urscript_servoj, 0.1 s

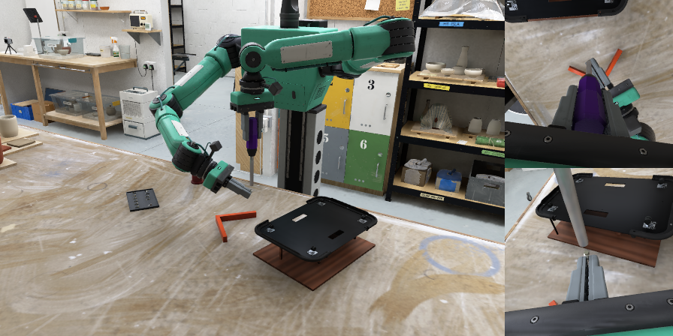R joints 63 12 -79 66 -55 53 -78, 614 151 125, -23 86 -45, 97 26 0, 2. L joints 109 35 -107 96 -75 82 118, 610 165 306, 0 0 -100, 87 -50 0, 29. Torso joints 655. Base. Camera 1541 709 650, -80 -47 -38, -51 86 1
servoj([1.0914, 0.2030, -1.3845, 1.1467, -0.9613, 0.9219, -1.3599]) # right
rq_move(250) # right
servoj([1.9039, 0.6118, -1.8724, 1.6796, -1.3164, 1.4385, 2.0577]) # left
rq_move(189) # left
set_torso([0.655])
set_base([0.000, 0.000, 0.0000])

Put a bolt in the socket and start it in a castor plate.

rq_move(246) # right
servoj([1.8936, 0.6120, -1.8765, 1.6844, -1.3264, 1.4274, 2.0626]) # left
rq_move(212) # left
set_base([0.000, 0.000, -0.0003])
